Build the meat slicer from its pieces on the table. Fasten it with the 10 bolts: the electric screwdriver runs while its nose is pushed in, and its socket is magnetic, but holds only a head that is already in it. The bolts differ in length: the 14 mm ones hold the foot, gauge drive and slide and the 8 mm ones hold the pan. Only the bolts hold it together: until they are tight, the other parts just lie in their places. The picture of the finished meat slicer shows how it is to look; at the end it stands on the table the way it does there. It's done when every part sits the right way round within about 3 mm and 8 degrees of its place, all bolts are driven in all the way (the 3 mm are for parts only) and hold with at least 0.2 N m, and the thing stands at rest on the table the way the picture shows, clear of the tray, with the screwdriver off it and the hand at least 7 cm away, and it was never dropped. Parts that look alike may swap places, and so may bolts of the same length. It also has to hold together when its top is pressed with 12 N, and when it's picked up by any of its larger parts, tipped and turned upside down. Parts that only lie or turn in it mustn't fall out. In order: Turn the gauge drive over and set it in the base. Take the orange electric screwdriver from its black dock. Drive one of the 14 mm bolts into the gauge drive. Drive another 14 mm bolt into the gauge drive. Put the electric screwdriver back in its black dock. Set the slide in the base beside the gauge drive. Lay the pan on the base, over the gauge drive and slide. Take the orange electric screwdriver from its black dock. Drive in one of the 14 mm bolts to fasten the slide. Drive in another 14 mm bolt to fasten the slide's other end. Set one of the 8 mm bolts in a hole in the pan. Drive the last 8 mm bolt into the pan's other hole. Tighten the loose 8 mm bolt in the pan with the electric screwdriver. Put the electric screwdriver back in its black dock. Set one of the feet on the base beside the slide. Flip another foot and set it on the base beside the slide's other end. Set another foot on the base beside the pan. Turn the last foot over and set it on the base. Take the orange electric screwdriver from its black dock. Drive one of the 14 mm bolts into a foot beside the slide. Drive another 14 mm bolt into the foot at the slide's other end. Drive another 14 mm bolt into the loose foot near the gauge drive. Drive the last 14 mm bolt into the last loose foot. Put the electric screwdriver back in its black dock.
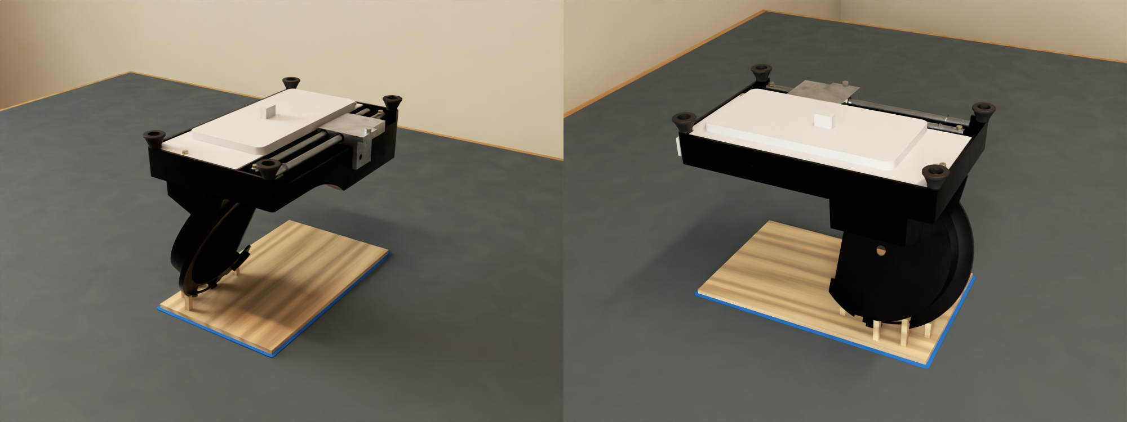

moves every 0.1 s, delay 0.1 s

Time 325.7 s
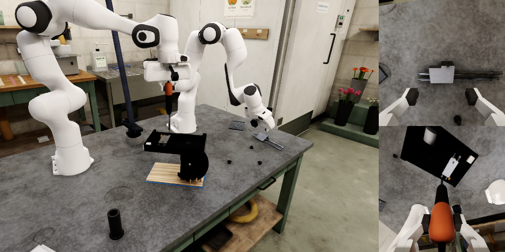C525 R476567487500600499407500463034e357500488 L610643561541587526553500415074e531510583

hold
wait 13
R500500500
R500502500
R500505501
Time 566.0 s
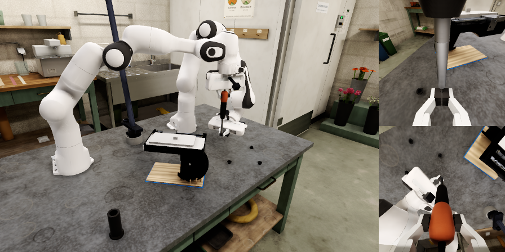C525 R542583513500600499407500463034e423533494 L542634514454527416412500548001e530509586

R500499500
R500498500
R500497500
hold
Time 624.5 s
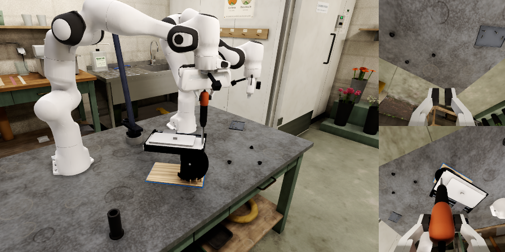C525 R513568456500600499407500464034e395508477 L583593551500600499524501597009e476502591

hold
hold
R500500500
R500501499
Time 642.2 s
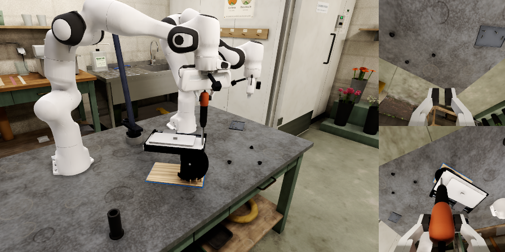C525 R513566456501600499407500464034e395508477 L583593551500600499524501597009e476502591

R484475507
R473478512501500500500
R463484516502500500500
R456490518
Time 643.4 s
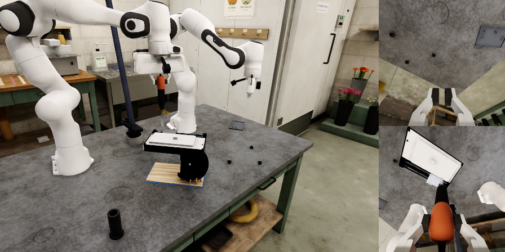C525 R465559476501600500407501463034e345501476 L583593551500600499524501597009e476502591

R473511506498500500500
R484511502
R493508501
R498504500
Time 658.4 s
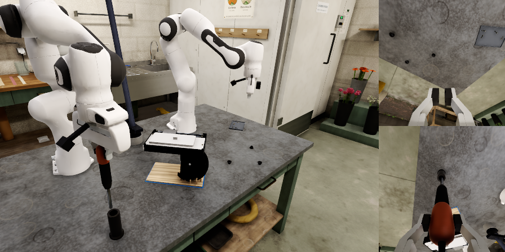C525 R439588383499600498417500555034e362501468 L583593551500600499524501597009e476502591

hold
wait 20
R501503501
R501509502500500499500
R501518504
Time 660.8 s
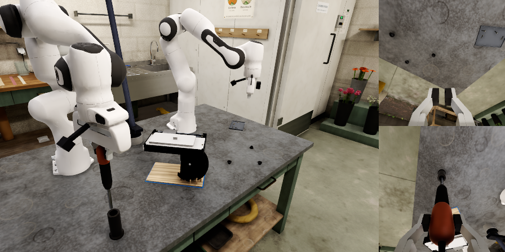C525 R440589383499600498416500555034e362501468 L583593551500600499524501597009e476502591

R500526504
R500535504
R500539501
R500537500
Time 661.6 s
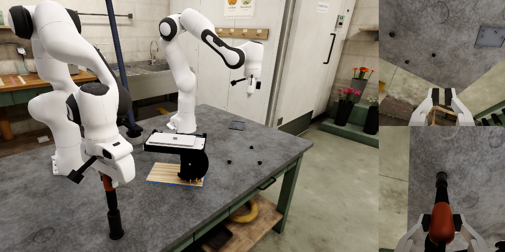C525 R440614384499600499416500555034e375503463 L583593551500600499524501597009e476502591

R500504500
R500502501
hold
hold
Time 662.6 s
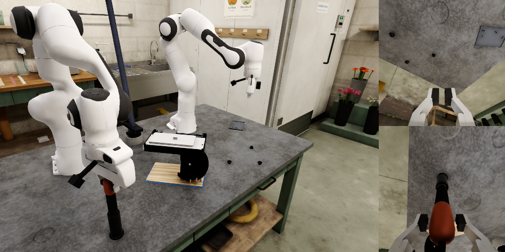C525 R440616384500600498416501555050e375503463 L583593551500600499524501597009e476502591

hold
hold
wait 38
L500500500500500500528
R500497500 L498503497499499500500
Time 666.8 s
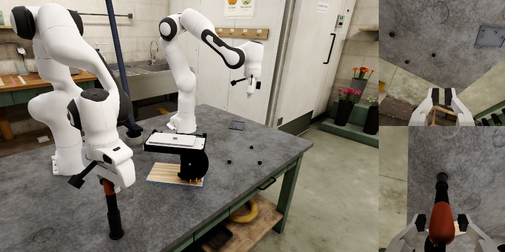C525 R440616384500600498416501555050e375503463 L583593551500600499524501597009e476502591

R500492500 L496506493497496500500
R500483500 L493514485494491502500
R500476500 L490521477491486503500
R497472499500503500500 L486527471490482505500
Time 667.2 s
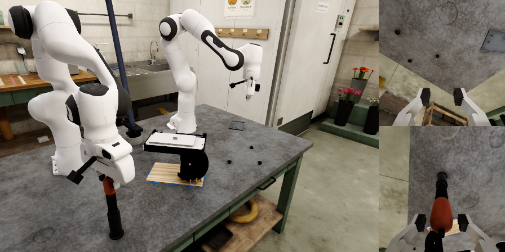C525 R440610384500600498416501555050e371502464 L580598545498600491511509599037e478502591

R493471499501507500500 L484529468490479506500
R486476499502512499500 L485531468491478507500
R480484500502517499500 L485532468492477507500
R474493500502522499500 L485531469494477508500
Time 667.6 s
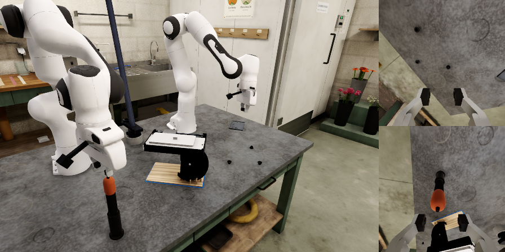C525 R434600384501600500427501568050e362501467 L573611533493597477478520595037e486501590

R471497500502524499500 L484530468495477509500
R470497500502525499500e474500506 L485529469497476509500
R470496501502525499500 L485529470499476509500
R470495501502525500500 L485529471501476508500
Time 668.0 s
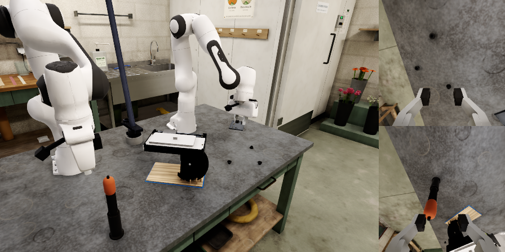C525 R422598385503600501457500590050e352501471 L566624520489595471443518581037e498501586

R470496500501525500500 L487529471502476507500
R470495499501525501500 L488529470503476507500
R470495499501524501500 L488528470503476506500
R470494499500525501500 L488527471504477505500
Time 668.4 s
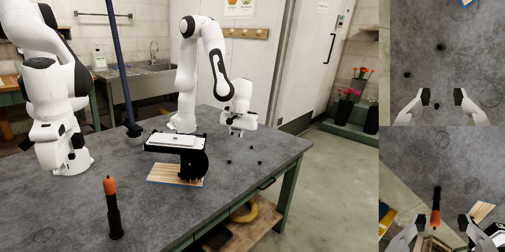C525 R409596386503600501493499600050e344501477 L559636508489595472417507555037e514504580

R469494500500526502500 L488526474504479503500
R470494501500525502500 L491521480503484502500
R472496502500522502500 L494515486502490501500
R479497501500517502500 L498508492501495500500
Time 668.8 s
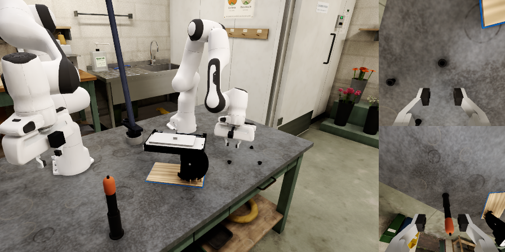C525 R397594386502600500530500595050e339503484 L555645500492597475406501534037e522509572

R487498501500511502500
R493499500500505501500
L500500500500500500500
hold
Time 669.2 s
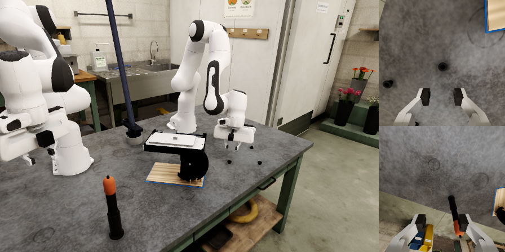C525 R393594387500600500540500592050e338503486 L555646499492597475405501532037e523510571

hold
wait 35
L500503499
L499508497
L497516495
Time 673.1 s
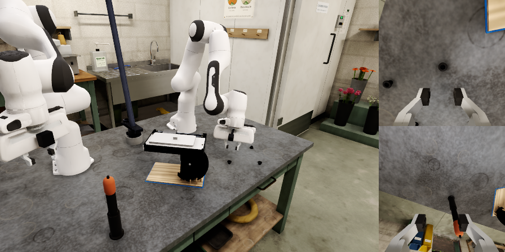C525 R393594387500600500540500592050e338503486 L555646499492597475405501532037e524511570

L497523493
L497526493e515517479
L497525493
L497521495
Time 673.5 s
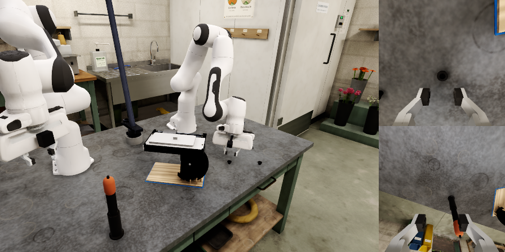C525 R393594387500600500540500592050e338503486 L553656496492597476405500532037e530517562

L499517497
L499511497
L499507498
hold
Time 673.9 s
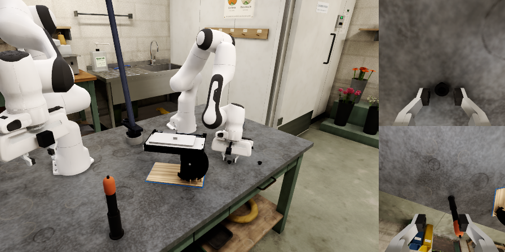C525 R393594387500600500540500592050e338503486 L552662495492597476405501532037e533522559

hold
hold
L500500500500500500491
hold
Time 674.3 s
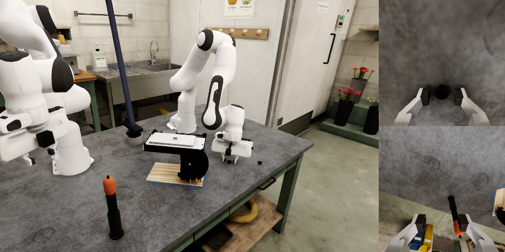C525 R393594387500600500540500592050e338503486 L552663495492597475405501532037e533522559

hold
L500500500500500500492
hold
L500500500500500500492
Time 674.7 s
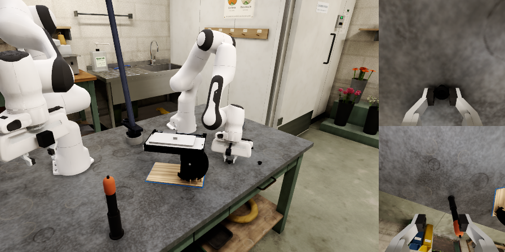C525 R393594387500600500540500592050e338503486 L552663495492597475405501532022e533522559

hold
L500500500500500500492
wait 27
L500499500
L500495500
L499488500
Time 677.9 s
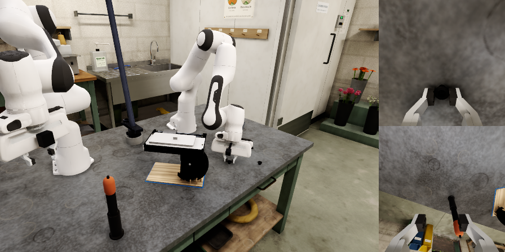C525 R393594387500600500540500592050e338503486 L552662495492597475405501532022e533521559

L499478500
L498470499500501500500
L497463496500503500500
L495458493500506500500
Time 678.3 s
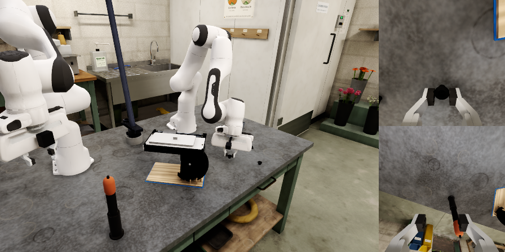C525 R393594387500600500540500592050e338503486 L552650494492597475406501534022e524513565

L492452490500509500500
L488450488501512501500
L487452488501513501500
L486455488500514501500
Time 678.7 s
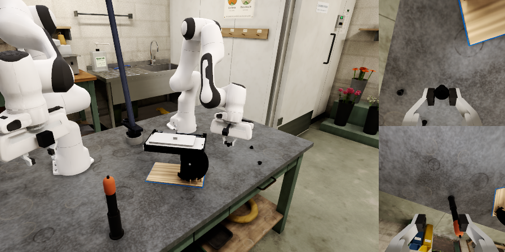C525 R393594387500600500540500592050e338503486 L547630490488597477412501548022e510505575

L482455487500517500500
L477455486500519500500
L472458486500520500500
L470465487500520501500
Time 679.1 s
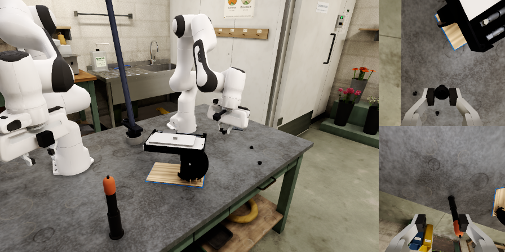C525 R393594387500600500540500592050e338503486 L538612485483597481428501570022e499501583

L469475489500521501500
L469486492500521501500
L470497494500519500500
L474505497500516500500
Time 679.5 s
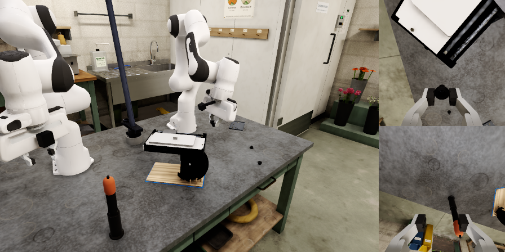C525 R393594387500600500540500592050e338503486 L525605482478597487452501588022e494501585

L481509499500512501500
L488508501500507501500
L495505501500503500500
hold
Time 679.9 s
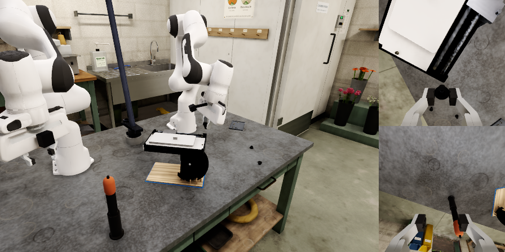C525 R393594387500600500540500592050e338503486 L519608482476597490463501593022e494501584

hold
hold
L500500500
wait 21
L500501500
L500505499501500500500
L501509499
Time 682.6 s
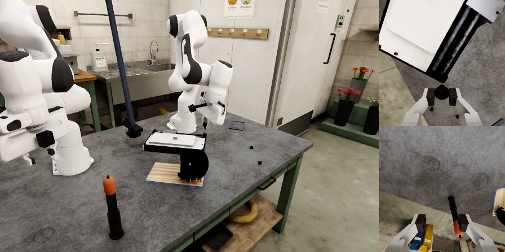C525 R393594387500600500540500592050e338503486 L519609482476597490463501593022e495501584

L501512500
L501512500500500499500
L500510500
L500506499
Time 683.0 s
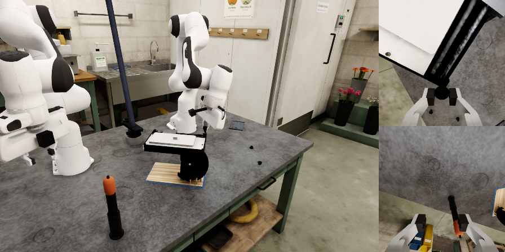C525 R393594387500600500540500592050e338503486 L519613482477597490463500593022e497502581

L500504499
L500504500
hold
hold
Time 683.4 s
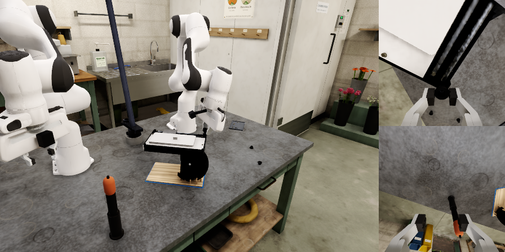C525 R393594387500600500540500592050e338503486 L519615482477597490463501593022e498502580

L500501500
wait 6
L500501501
L501500502
hold
hold
hold
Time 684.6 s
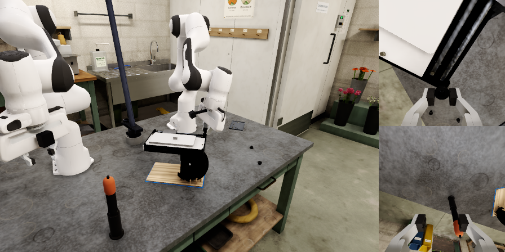C525 R393594387500600500540500592050e338503486 L520615482477597490463501593022e498502581

L500501500
L500502500
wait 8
L500502500500500500515
L500502500500500500508
hold
hold
hold
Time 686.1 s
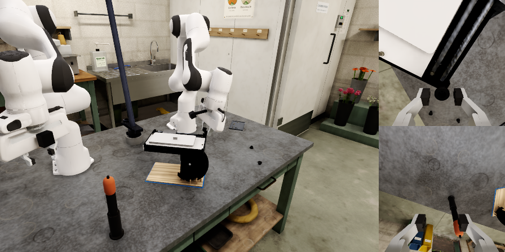C525 R393594387500600500540500592050e338503486 L520615482477597490463500593030e498502580

hold
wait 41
L501499501
L501497501
L501492501
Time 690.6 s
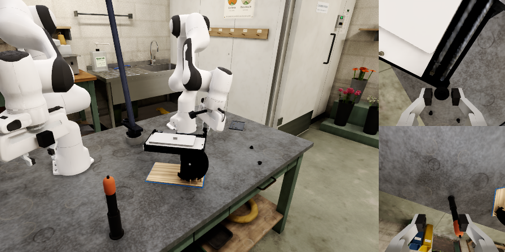C525 R393594387500600500540500592050e338503486 L520615482477597490463501593030e498502581

L501487501
L503481503500501500500
L506478506500503500500
L514481511500508499500
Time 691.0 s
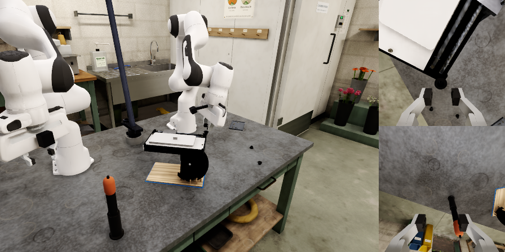C525 R393594387500600500540500592050e338503486 L521608484477597491465501594030e494501585

L522488518499513498500
L531496525499518497500
L536502529499522496500
L540509531499524495500
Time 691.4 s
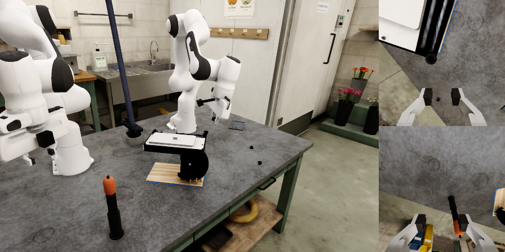C525 R393594387500600500540500592050e338503486 L534605493479598494490504599030e493500589

L540515532499524495500
L538519531499523495500
L537521530499522495500
L535522531499522495500
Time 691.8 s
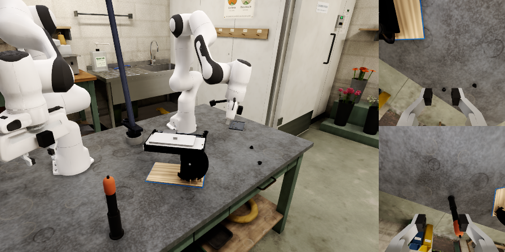C525 R393594387500600500540500592050e338503486 L551612505484599498526506596030e498501588

L534523532499522496500
L534525531499522495500
L535528530499522495500
L535528528499521495500
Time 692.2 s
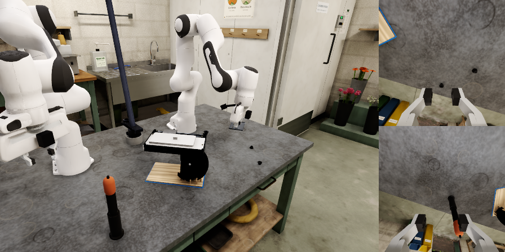C525 R393594387500600500540500592050e338503486 L566622517490599500557506582030e505502586

L534528526499520495500
L533529526499520495500
L533531528499519496500
L531532526499518496500
